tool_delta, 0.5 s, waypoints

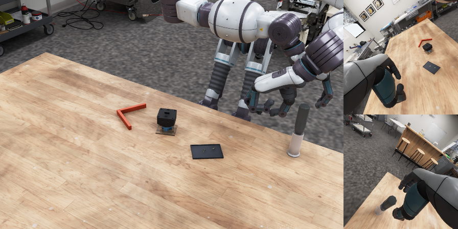R 472 684 1136, -1 100 2, 85 2 -52, 66, tips 21 14 154, 33 101 155, 9 101 155. L 282 625 932, 0 100 0, 98 0 -20, 6, tips 24 -39 133, 26 -77 136, 9 -54 93. Base. Camera 1699, 1 56 83, 100 -3 0

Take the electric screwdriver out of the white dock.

R512499529497500505499t500501500i500500500m500500500 L500500500500500500499t500500500i500500500m500500500 B500500500
